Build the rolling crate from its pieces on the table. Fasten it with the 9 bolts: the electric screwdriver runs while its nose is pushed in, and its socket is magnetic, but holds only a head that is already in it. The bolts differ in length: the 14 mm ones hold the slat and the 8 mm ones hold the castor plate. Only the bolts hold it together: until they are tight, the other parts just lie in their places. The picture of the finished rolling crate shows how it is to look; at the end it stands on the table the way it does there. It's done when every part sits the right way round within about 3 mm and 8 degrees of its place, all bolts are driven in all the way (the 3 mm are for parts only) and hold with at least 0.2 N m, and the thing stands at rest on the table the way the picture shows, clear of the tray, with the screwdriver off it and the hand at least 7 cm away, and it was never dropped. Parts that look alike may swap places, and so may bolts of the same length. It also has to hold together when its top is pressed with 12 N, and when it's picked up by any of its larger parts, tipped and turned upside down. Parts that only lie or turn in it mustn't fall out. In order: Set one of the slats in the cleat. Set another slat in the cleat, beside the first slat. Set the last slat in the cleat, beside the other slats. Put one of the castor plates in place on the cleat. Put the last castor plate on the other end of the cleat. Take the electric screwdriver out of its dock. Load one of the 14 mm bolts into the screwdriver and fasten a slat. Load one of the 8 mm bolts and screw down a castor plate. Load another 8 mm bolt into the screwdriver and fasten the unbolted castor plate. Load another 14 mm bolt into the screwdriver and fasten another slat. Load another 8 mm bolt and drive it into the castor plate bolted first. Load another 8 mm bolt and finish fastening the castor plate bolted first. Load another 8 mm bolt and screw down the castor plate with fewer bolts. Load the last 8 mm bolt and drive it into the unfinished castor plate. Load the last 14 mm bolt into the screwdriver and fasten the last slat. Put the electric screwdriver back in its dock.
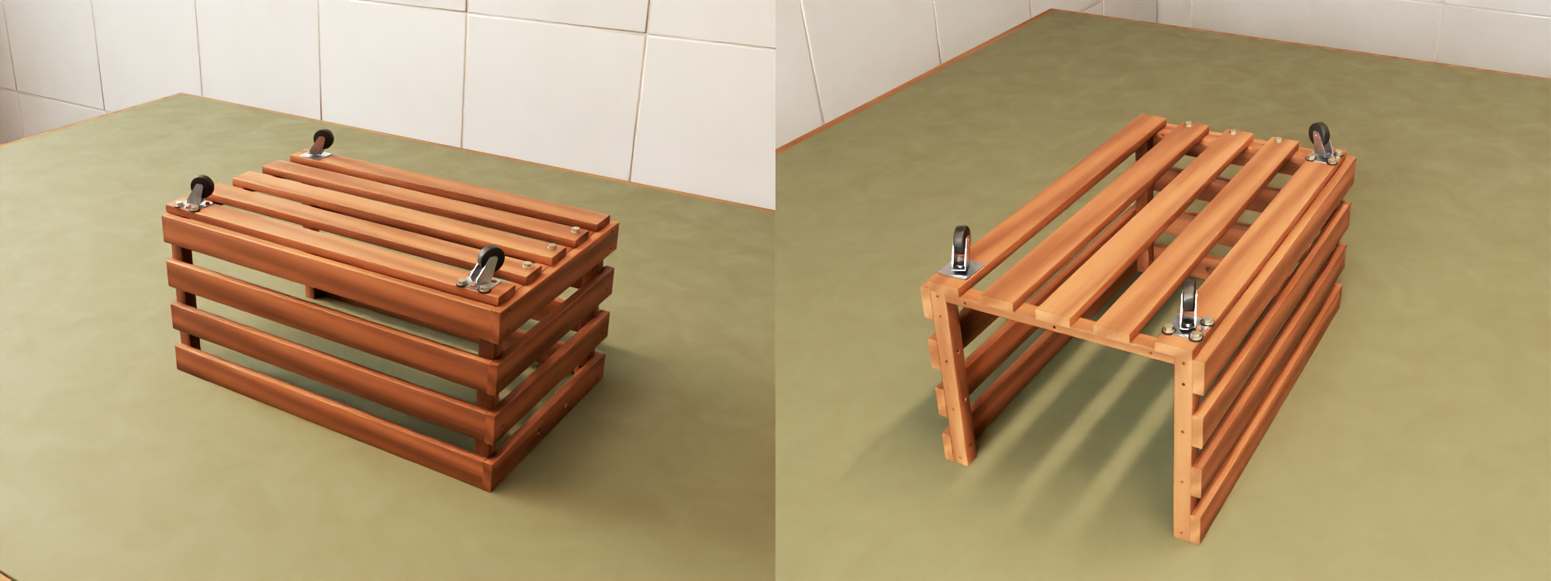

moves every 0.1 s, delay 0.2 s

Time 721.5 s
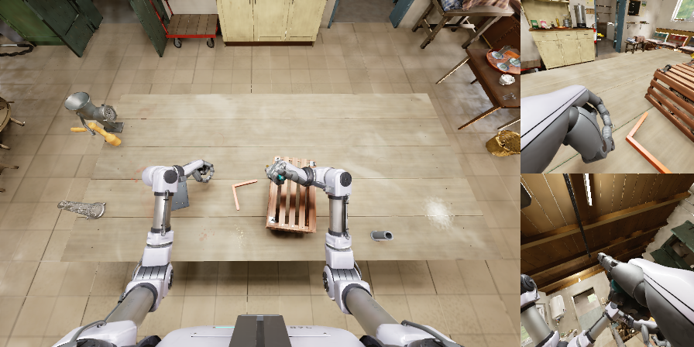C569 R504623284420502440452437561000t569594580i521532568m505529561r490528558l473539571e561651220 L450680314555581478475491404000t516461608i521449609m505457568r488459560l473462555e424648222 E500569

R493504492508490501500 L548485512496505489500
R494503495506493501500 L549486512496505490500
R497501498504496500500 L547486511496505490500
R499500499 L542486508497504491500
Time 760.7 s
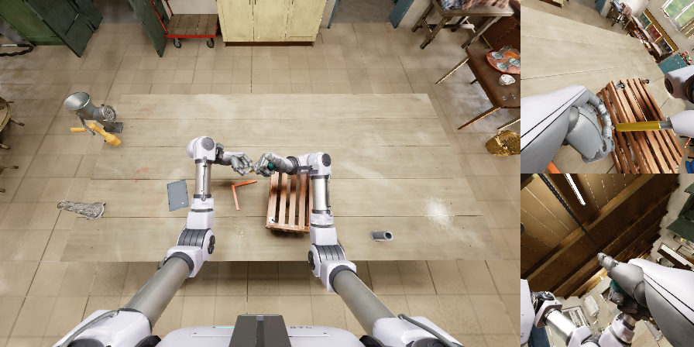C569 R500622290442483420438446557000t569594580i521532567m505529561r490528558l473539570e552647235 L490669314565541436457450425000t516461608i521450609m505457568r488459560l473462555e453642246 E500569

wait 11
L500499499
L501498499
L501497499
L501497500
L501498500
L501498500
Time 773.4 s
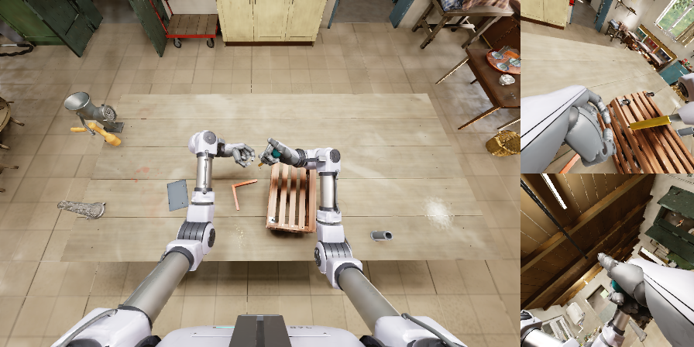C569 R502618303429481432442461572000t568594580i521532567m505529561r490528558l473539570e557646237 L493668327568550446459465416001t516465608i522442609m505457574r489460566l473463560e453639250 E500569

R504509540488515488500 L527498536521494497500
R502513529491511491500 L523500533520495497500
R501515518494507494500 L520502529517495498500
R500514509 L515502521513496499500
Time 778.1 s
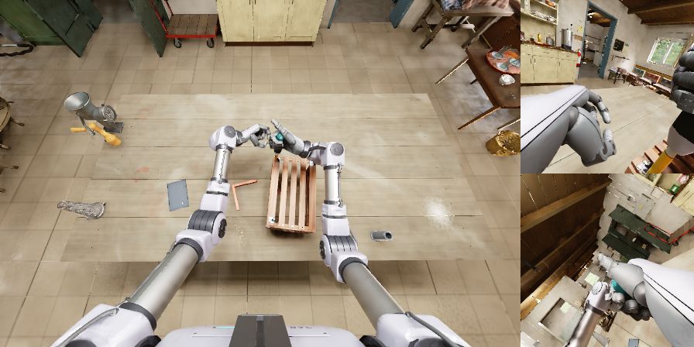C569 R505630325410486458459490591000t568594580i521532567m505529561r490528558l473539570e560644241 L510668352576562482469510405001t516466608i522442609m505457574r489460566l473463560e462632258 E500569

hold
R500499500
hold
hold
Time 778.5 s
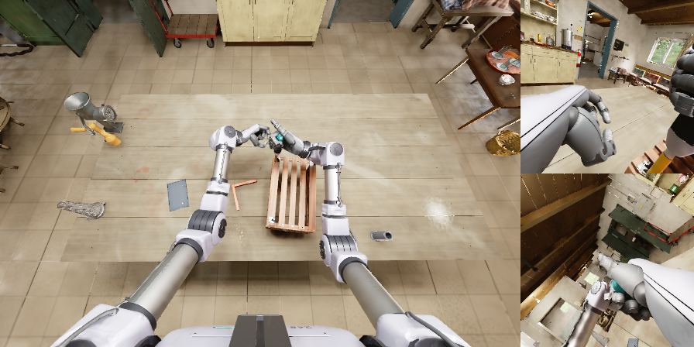C569 R505631325410486458459491591000t568594580i521532567m505529561r490528558l473539570e560644242 L510668352576562482469510405001t516466608i522442609m505457574r489460566l473463560e462632258 E500569

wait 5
R500501500
R500503500
R500505500
R500508499
R500507499
hold
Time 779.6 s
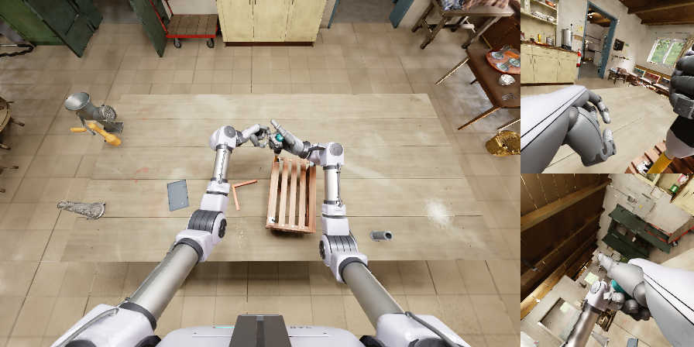C569 R505631325410487458459490591000t568594580i521532567m505529561r490528558l473539571e560644242 L510668352576562482469510405001t516466608i522442609m505457574r489460566l473463560e462632258 E500569

R501505500
hold
hold
hold
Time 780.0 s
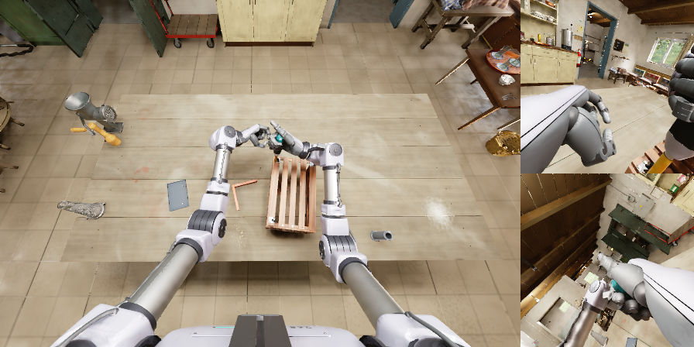C569 R505632325410487458459490591000t568594580i521532567m505529561r490528558l473539571e560644241 L510668352576562482469510405001t516466608i522442609m505457574r489460566l473463560e463632258 E500569

hold
hold
hold
hold
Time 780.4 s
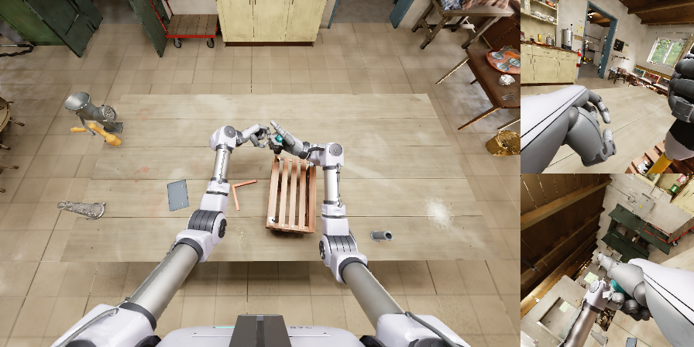C569 R505632325410487458459490591000t568594580i521532567m505529561r490528558l473539571e560644241 L510668352576562482469510405001t516466608i522442609m505457574r489460566l473463560e463632258 E500569

hold
hold
hold
hold
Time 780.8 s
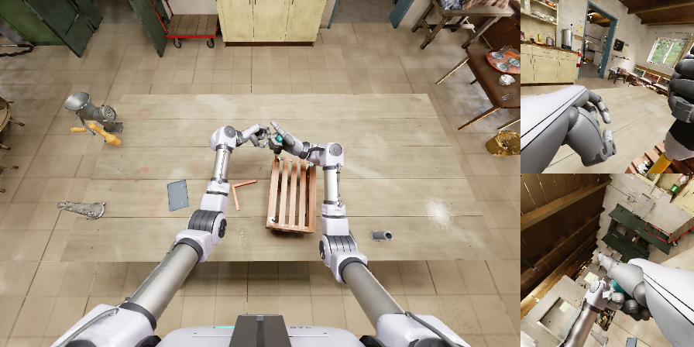C569 R505632325410487458459490591000t568594580i521532567m505529561r490528558l473539571e560644241 L510668352576562482469510405001t516466608i522442609m505457574r489460566l473463560e463632258 E500569

hold
hold
hold
hold
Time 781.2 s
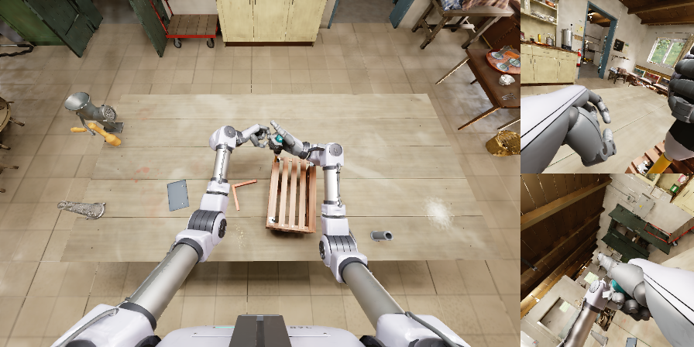C569 R505632325410487458459490591000t568594580i521532567m505529561r490528558l473539571e560644241 L510668352576562482469510405001t516466608i522442609m505457574r489460566l473463560e463632258 E500569

hold
hold
hold
hold
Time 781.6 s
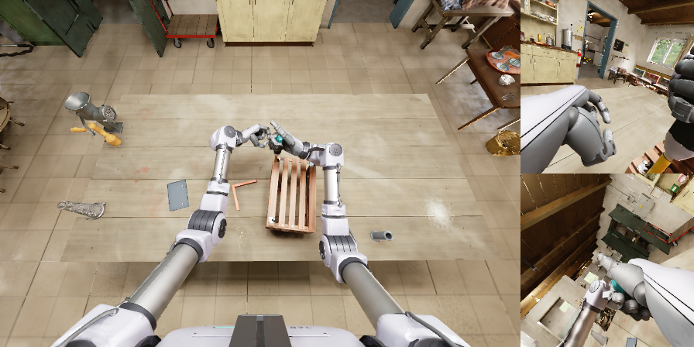C569 R505632325410487458459490591000t568594580i521532567m505529561r490528558l473539571e560644241 L510668352576562482469510405001t516466608i522442609m505457574r489460566l473463560e463632258 E500569

hold
hold
hold
hold
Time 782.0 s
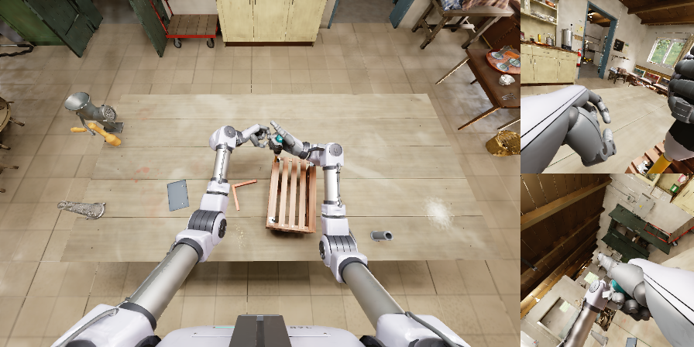C569 R505632325410487458459490591000t568594580i521532567m505529561r490528558l473539571e560644241 L510668352576562482469510405001t516466608i522442609m505457574r489460566l473463560e463632258 E500569

hold
hold
hold
hold
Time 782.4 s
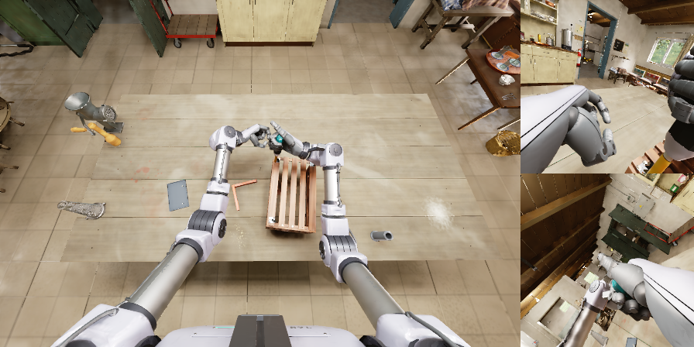C569 R505632325410487458459490591000t568594580i521532567m505529561r490528558l473539571e560644241 L510668352576562482469510405001t516466608i522442609m505457574r489460566l473463560e463632258 E500569

hold
Rr500502496
Rr500502495
hold
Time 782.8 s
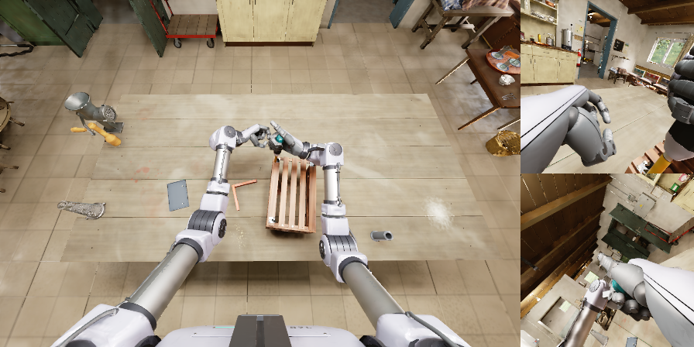C569 R505632325410487458459490590000t568594580i521532567m505529560r490528558l473539571e560644242 L510668352576562482469510405001t516466608i522442609m505457574r489460566l473463560e463632258 E500569

hold
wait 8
R500502500
R500499499
hold
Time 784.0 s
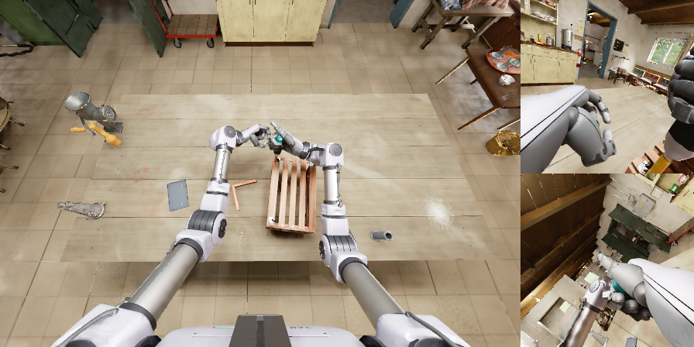C569 R505632325410487458459490591000t568594580i521532567m505529560r490528557l473539571e560644242 L510668352576562482469510405001t516466608i522442609m505457574r489460566l473463560e463632258 E500569

hold
R500501500
hold
hold
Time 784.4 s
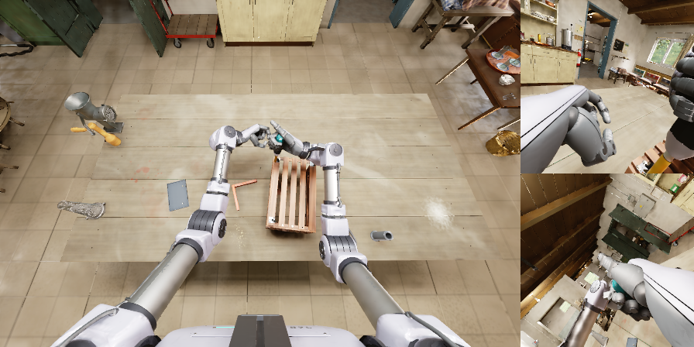C569 R505632325410487458459490591000t568594580i521532567m505529560r490528557l473539571e560644241 L510668352576562482469510405001t516466608i522442609m505457574r489460566l473463560e463632258 E500569

hold
hold
hold
hold
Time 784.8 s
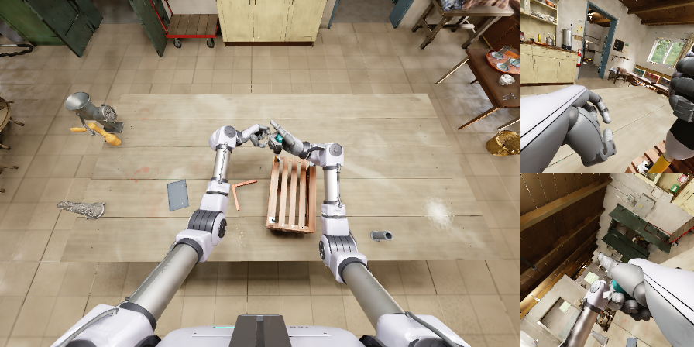C569 R505632325410487458459490591000t568594580i521532567m505529560r490528557l473539571e560644241 L510668352576562482469510405001t516466608i522442609m505457574r489460566l473463560e463632258 E500569

R501501498501500500500
R501500493504500500500
R500500488507500500500
R500501484510500500500
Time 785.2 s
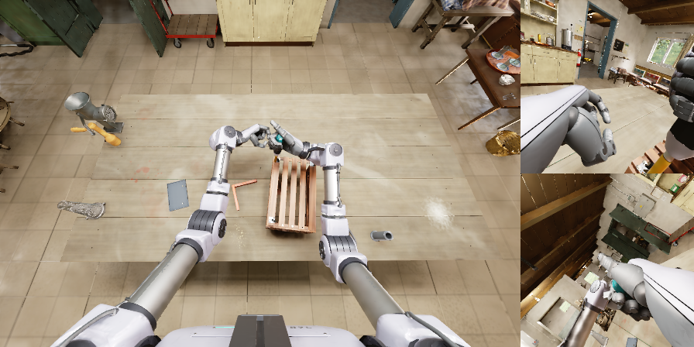C569 R505632325410487458459490591000t568594580i521532567m505529560r490528557l473539571e560644241 L510668352576562482469510405001t516466608i522442609m505457574r489460566l473463560e463632258 E500569

R500502483511500500500
R500502482512500500500
R500503482512500500500
R500505482512500500500
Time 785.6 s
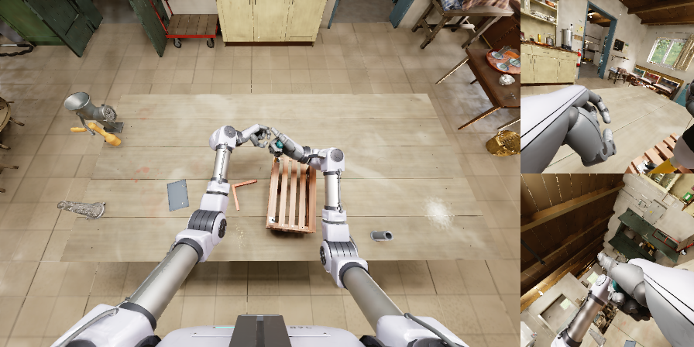C569 R505633319410493456459478588000t568594580i521532567m505529560r490528557l473539571e561646237 L510668352576562482469510405001t516466608i522442609m505457574r489460566l473463560e462632258 E500569

R500506483512500499500
R500507484512500499500
R501506488510500500500
R501503494
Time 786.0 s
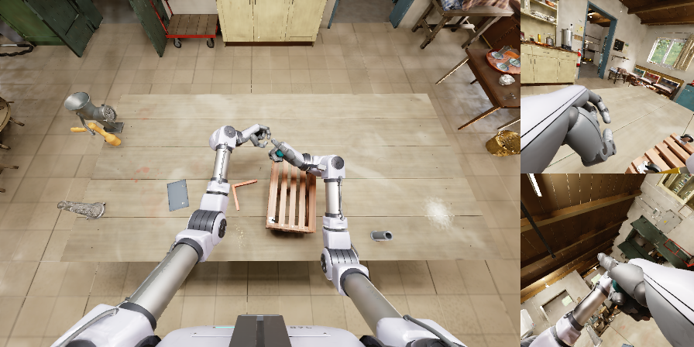C569 R505635311410500456459463583000t568594580i521532567m505529560r490528557l473539571e562648231 L510668352576562482469510405001t516466608i522442609m505457574r489460566l473463560e462632258 E500569

R500499498
R499496498
R498494497
R497493496
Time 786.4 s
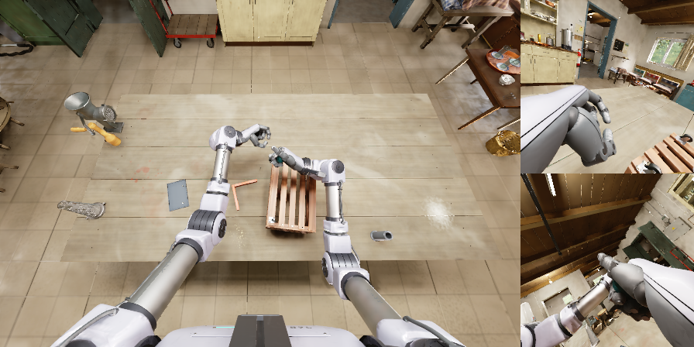C569 R505637307410503456459456580000t568594580i521532567m505529560r490527557l473539571e562649229 L510668352576562482469510405001t516466608i522442609m505457574r489460566l473463560e462632258 E500569

R497494497
hold
hold
R501499500
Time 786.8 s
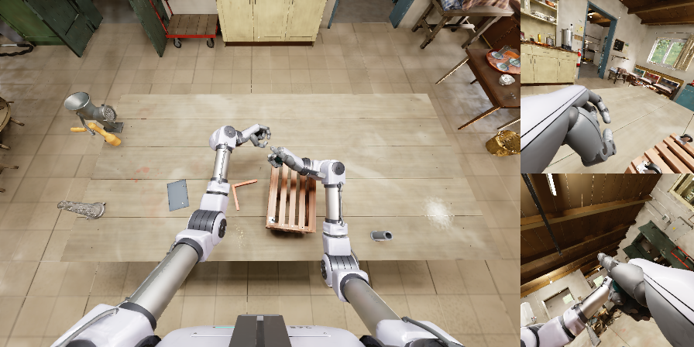C569 R504635306410503456459456580000t568594580i521532567m505529560r490527557l473539571e561649228 L510668352576562482469510405001t516466608i522442609m505457574r489460566l473463560e462632258 E500569

hold
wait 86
R500499500 L499500500
R500496498 L496503500501501503500
R501491496500501499500 L491508500503501508500
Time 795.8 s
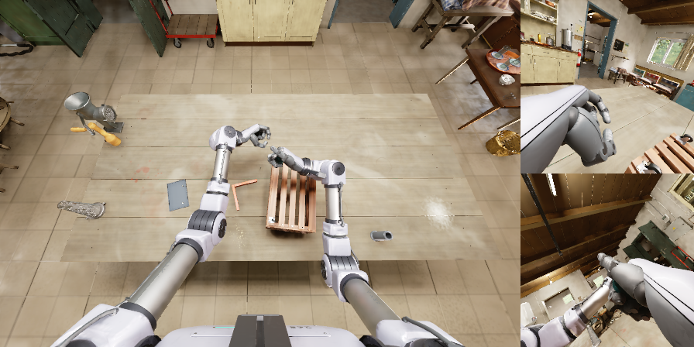C569 R504634306410503456459456580000t568594580i521532567m505529560r490527557l473539571e561649227 L510668352576562482469510405001t516466608i522442609m505457574r489460566l473463560e462632258 E500569

R507484492498506500500 L482516500505502515500
R515478489495511500500 L475524500506504520500
R521476485493515501500 L471531501508504525500
R523476485492517502500 L469535502509504527500
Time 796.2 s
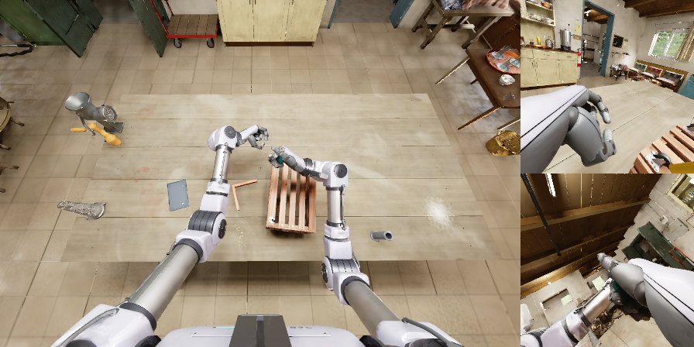C569 R505630304409503459462457582000t568594580i521532567m505529560r490527557l473539571e563650224 L505672352568571483467510406001t516466608i522442609m505457574r489460566l473463560e462632257 E500569

R519481486493515502500 L468538501509505528500
R513488491495510502500 L469539500509505528500
R506494497498505501500 L471537501508504526500
R502498499500502500500 L476534501507503522500
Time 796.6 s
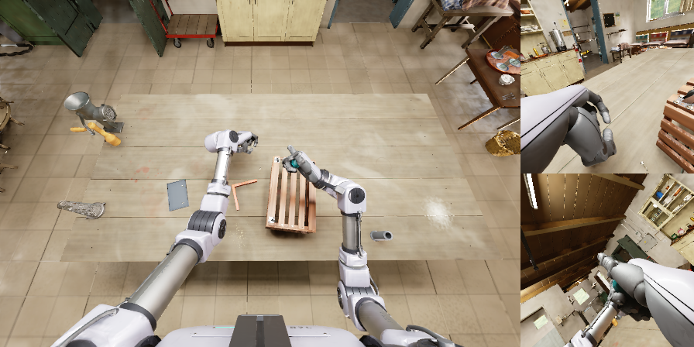C569 R514621299402498480482466592000t568594580i521532567m505529560r490527557l473539570e573651207 L491688352536593489457506410001t516466608i522442609m505457574r489460566l473463560e462632257 E500569

L481526502506503517500
R500500500500500500500 L488516502504502511500
L495508502
L499503501501500502500
